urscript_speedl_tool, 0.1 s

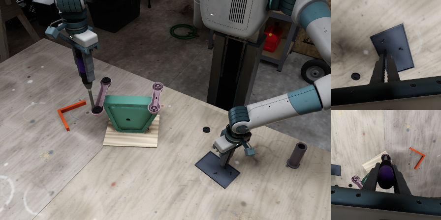R -254 606 783, -1 100 0, -75 -1 66, 33. L 226 941 684, -5 99 10, -85 1 -52, 7. Base. Camera 976, 0 70 72, 100 0 0

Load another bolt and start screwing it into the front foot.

speedl(in_tool([0.000, 0.000, 0.000, 0.00, 0.00, 0.00]), a=5) # right
rq_move(209) # right
speedl(in_tool([0.008, -0.002, 0.022, -0.04, 0.13, -0.27]), a=5) # left
rq_move(238) # left
set_base([0.000, 0.000, 0.00])
